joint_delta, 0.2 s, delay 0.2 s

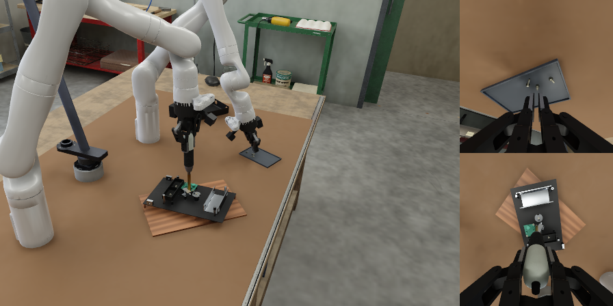R joints 40 24 -8 91 5 63 -57, 394 -2 230, 4 1 -100, -14 -99 -2, 30. L joints -12 39 -20 120 75 27 66, 514 382 44, 26 23 -94, -67 74 -1, 6. Camera 830 -972 829, -25 82 -51, 94 33 6

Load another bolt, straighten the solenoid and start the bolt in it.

R496507499486496515506490 L500500500500500500499502
